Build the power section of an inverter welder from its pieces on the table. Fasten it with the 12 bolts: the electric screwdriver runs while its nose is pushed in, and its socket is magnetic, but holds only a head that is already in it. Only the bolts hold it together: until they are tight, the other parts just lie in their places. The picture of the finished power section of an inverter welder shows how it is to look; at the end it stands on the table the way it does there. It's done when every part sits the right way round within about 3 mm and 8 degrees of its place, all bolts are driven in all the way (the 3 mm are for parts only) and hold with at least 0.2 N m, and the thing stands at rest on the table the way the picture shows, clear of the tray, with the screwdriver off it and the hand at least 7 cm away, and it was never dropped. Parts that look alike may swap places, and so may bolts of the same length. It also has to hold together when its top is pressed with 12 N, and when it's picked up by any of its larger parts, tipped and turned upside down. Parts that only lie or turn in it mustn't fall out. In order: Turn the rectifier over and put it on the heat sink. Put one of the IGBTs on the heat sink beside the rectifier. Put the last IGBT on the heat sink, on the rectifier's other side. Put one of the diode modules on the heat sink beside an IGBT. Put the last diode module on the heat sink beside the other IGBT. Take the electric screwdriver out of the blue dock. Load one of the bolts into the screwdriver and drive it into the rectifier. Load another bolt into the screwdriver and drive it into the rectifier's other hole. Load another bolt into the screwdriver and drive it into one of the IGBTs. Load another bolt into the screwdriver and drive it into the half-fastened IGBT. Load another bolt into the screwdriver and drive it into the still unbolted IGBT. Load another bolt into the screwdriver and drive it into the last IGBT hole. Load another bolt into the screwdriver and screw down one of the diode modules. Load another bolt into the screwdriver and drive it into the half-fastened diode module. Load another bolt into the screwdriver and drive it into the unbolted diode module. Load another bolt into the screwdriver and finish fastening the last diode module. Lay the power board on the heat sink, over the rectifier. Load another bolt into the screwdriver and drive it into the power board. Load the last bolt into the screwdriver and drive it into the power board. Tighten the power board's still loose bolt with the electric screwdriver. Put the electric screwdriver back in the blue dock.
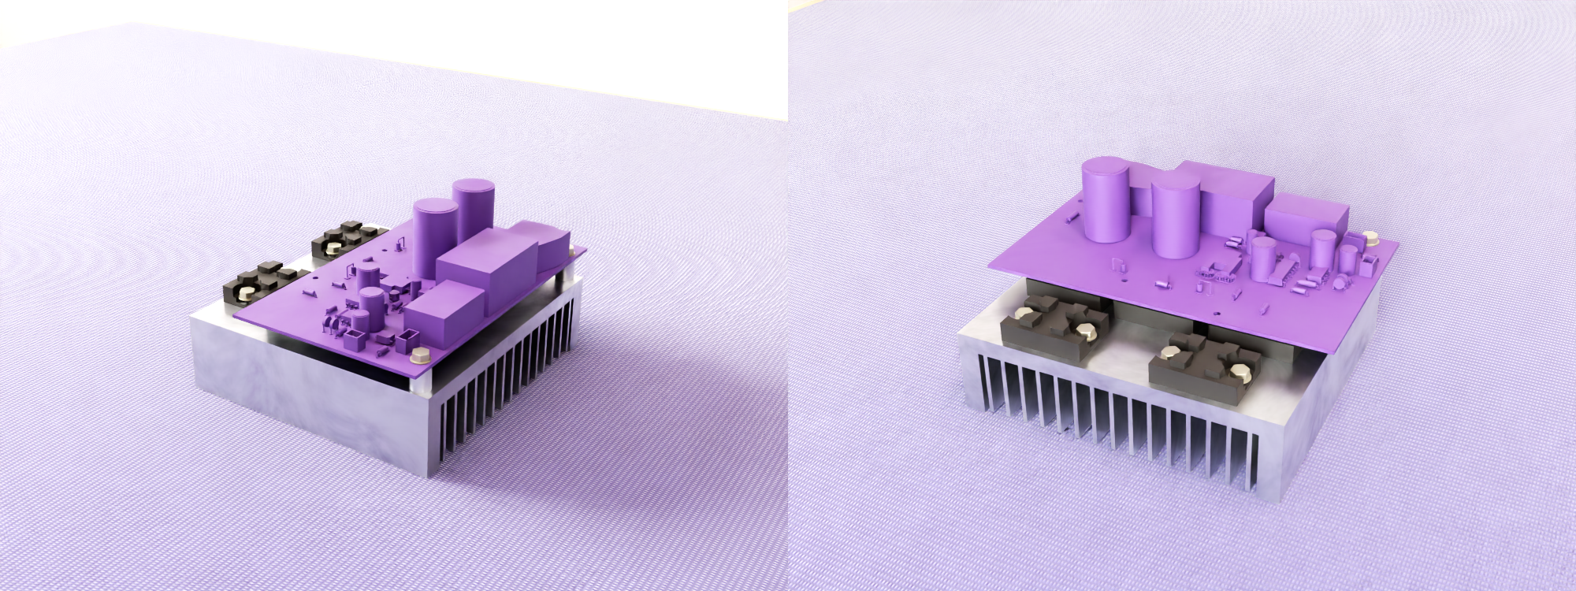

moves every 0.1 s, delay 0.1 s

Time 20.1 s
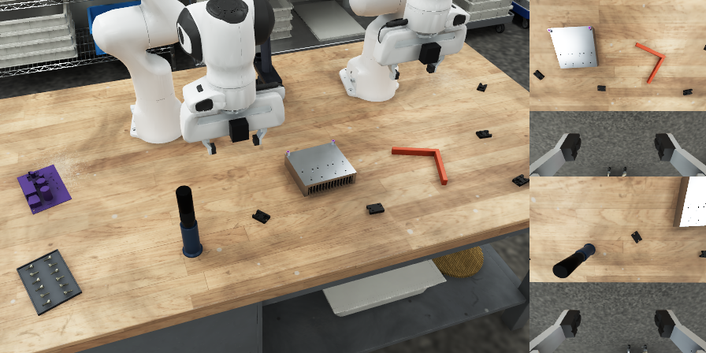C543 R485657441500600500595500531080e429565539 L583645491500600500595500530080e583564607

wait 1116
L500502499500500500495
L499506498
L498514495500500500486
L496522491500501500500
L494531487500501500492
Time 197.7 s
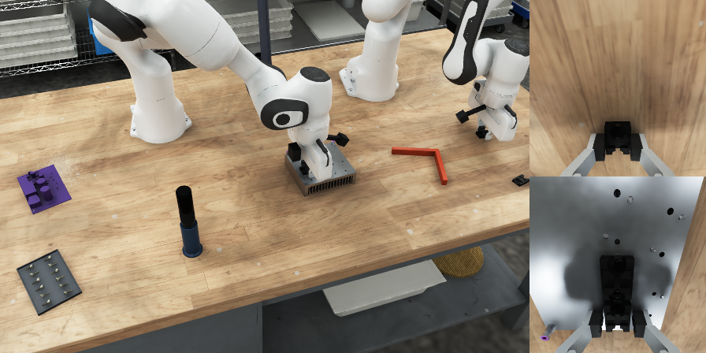C543 R529718492500600500535500406031e437595489 L665728544500600500481500598024e633579580

R499496500 L500495500
R499492500 L500490499
R499488500500501500500 L499486498500501500500
R499484498500506500500 L496482494499503500500
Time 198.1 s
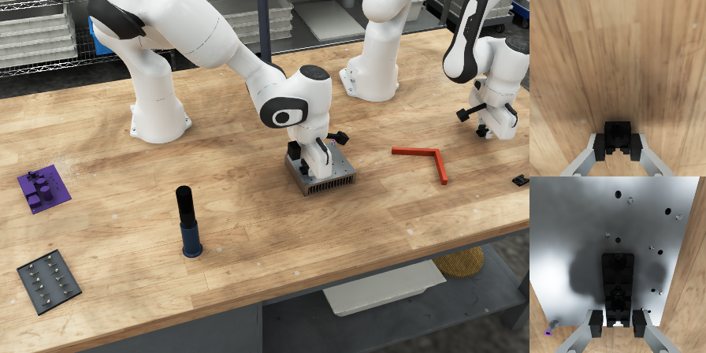C543 R528717493500600500535500406031e436594489 L665726544500600500481500598024e631577582

R497483496500511500500 L492480490499504501500
R495484494500517501500 L488480483498506502500
R494486492500523501500 L483481477497509504500
R493489490500528500500 L477482473495511505500
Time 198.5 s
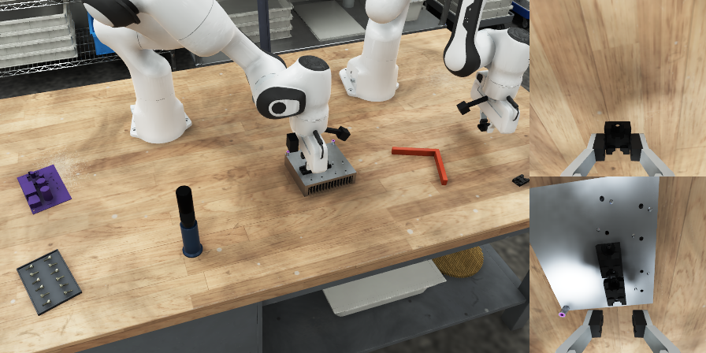C543 R527709491500600500516500401031e433587495 L662717538498600498489502599024e623572587

R491490489500532500500 L475481470492512506500
R490491489500533500500 L472481467489511509500
R491490488500533500500 L471481465487510512500e492496507
R491491489500533500500 L470480464484509515500
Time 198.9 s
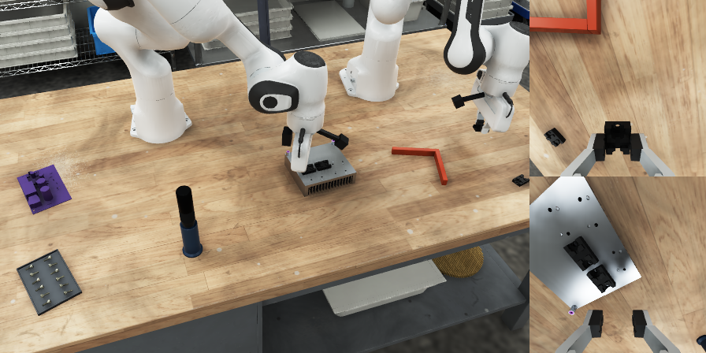C543 R523705486500600500470500405031e431582500 L651709525486598486504514599024e617569589

R490491489500533500500 L470480463481508517500
R490491489500533500500 L471480463479506519500
R490491489500533500500 L472481463478505521500e533510518
R490491489500533501500 L474482466477504522500
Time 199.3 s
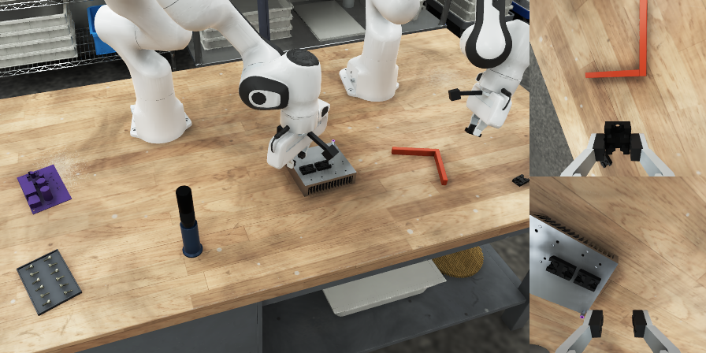C543 R519701482500600500428501430031e431577507 L638702510462585464508542590024e623571593

R491491489500533501500 L477483469477502522500
R491490488500533500500 L481485474479501520500
R491490488500533500500 L485488480483500517500
R491490488499533500500 L490492487488500513500
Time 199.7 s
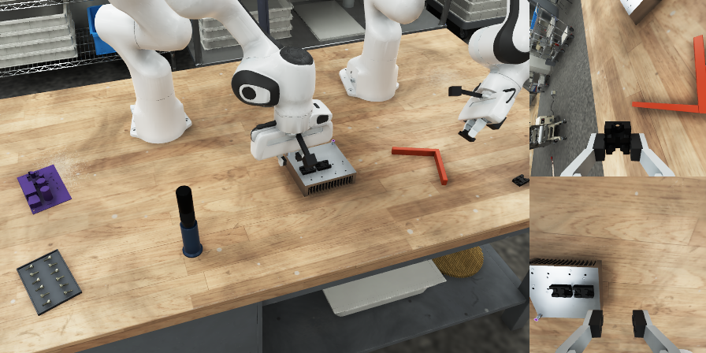C543 R516698478500600501406500467031e431574512 L630695499442560445497566575024e639578601

R491491489500533500500 L494496492493500509500
R490491490500533500500 L497498495497500505500
R490491490500533501500 L498500498
R490491489500532501500
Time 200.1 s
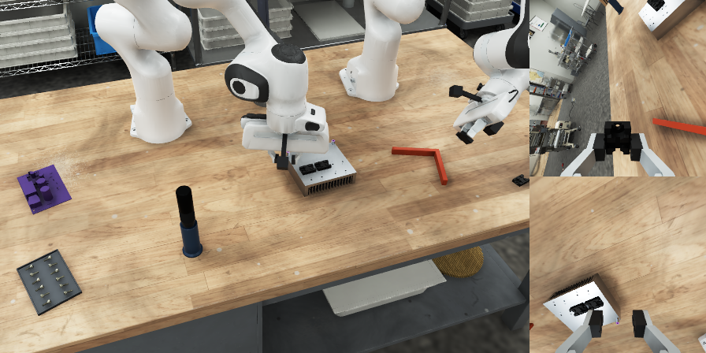C543 R511694472500600500403500522031e432570521 L627693495434544439488574566024e648586605

R490491488500532500500
R490490489500533500500
R490490490500533500500
R489491489500533501500
